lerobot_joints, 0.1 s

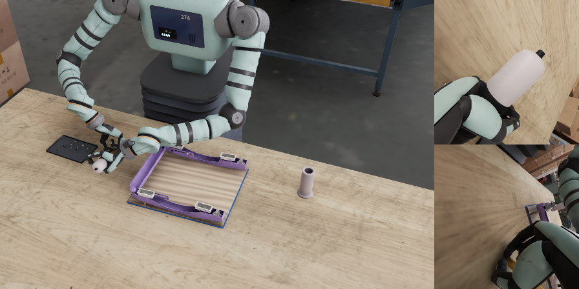R joints 27 41 -37 105 95 -77 -57, 396 -119 -2, 29 11 -95, -38 92 -1, 2, tips 16 29 89, 16 48 90, 5 38 53. L joints 36 8 -40 78 54 -34 140, 528 -123 72, 27 -95 16, -43 2 90, 0, tips 13 -31 102, 17 -37 103, 4 -35 101. Torso joints 240. Base. Camera 1477 688 1132, -71 -28 -64, -37 93 1
{"right_j1.pos": 26.7, "right_j2.pos": 41.1, "right_j3.pos": -37.3, "right_j4.pos": 105.3, "right_j5.pos": 95.2, "right_j6.pos": -77.3, "right_j7.pos": -56.9, "right_grip.pos": 2, "right_thumb_x.pos": 16.1, "right_thumb_y.pos": 28.6, "right_thumb_z.pos": 89.3, "right_index_x.pos": 15.6, "right_index_y.pos": 48.2, "right_index_z.pos": 90.1, "right_middle_x.pos": 5.4, "right_middle_y.pos": 37.6, "right_middle_z.pos": 52.8, "left_j1.pos": 36.1, "left_j2.pos": 8.5, "left_j3.pos": -40.3, "left_j4.pos": 78.1, "left_j5.pos": 54.1, "left_j6.pos": -34.4, "left_j7.pos": 139.7, "left_grip.pos": 0, "left_thumb_x.pos": 13.2, "left_thumb_y.pos": -31.0, "left_thumb_z.pos": 102.0, "left_index_x.pos": 17.4, "left_index_y.pos": -36.7, "left_index_z.pos": 103.1, "left_middle_x.pos": 3.5, "left_middle_y.pos": -35.4, "left_middle_z.pos": 100.8, "t1.pos": 240.0, "forward.pos": 0.0, "left.pos": 0.0, "turn_left.pos": 0.0}

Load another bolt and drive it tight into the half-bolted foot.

{"right_j1.pos": 26.8, "right_j2.pos": 41.0, "right_j3.pos": -37.3, "right_j4.pos": 105.0, "right_j5.pos": 95.2, "right_j6.pos": -77.2, "right_j7.pos": -57.0, "right_grip.pos": 7, "right_thumb_x.pos": 16.2, "right_thumb_y.pos": 26.5, "right_thumb_z.pos": 90.3, "right_index_x.pos": 14.7, "right_index_y.pos": 51.9, "right_index_z.pos": 92.1, "right_middle_x.pos": 5.4, "right_middle_y.pos": 37.7, "right_middle_z.pos": 53.4, "left_j1.pos": 35.7, "left_j2.pos": 8.1, "left_j3.pos": -40.0, "left_j4.pos": 78.3, "left_j5.pos": 53.1, "left_j6.pos": -34.7, "left_j7.pos": 140.4, "left_grip.pos": 0, "left_thumb_x.pos": 19.3, "left_thumb_y.pos": -48.3, "left_thumb_z.pos": 95.8, "left_index_x.pos": 14.4, "left_index_y.pos": -15.7, "left_index_z.pos": 89.1, "left_middle_x.pos": 3.7, "left_middle_y.pos": -35.2, "left_middle_z.pos": 100.9, "t1.pos": 240.0, "forward.pos": 0.0, "left.pos": 0.0, "turn_left.pos": 0.0}
